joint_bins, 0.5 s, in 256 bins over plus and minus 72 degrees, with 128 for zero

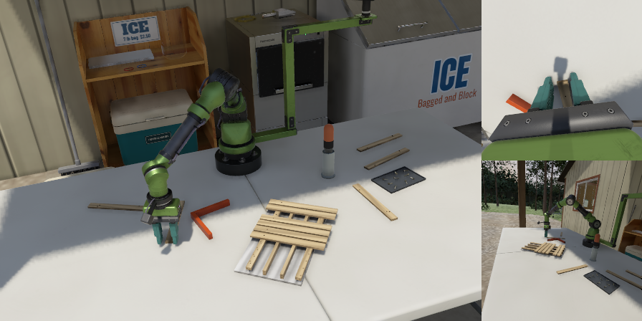R joints 15 49 -38 88 18 64 119, 368 -314 783, 0 0 -100, -35 -94 0, 35. Camera 1477 -346 1622, -85 20 -49, 27 96 -8

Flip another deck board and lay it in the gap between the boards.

121 105 120 158 124 120 123 95
